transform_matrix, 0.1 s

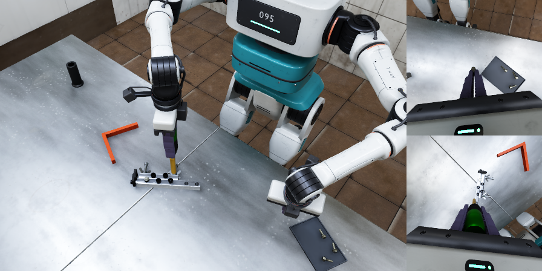R 579 -12 984, 0 0 -100, -85 -53 0, 36. L 473 313 842, -29 -9 -95, -30 96 0, 5. Base. Camera 1000 405 1723, -52 -38 -76, -60 80 1
right matrix: 0.530 -0.848 0.002 0.579 -0.848 -0.530 0.002 -0.012 -0.001 -0.002 -1.000 0.984; gripper: 0.036
left matrix: -0.910 -0.296 -0.289 0.473 -0.280 0.955 -0.094 0.313 0.304 -0.004 -0.953 0.842; gripper: 0.005
base: 0.000 0.000 0.000

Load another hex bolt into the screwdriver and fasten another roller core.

right matrix: 0.530 -0.848 0.003 0.578 -0.848 -0.530 0.002 -0.012 0.000 -0.004 -1.000 0.986; gripper: 0.000
left matrix: -0.784 -0.489 -0.383 0.483 -0.434 0.872 -0.225 0.275 0.444 -0.010 -0.896 0.842; gripper: 0.000
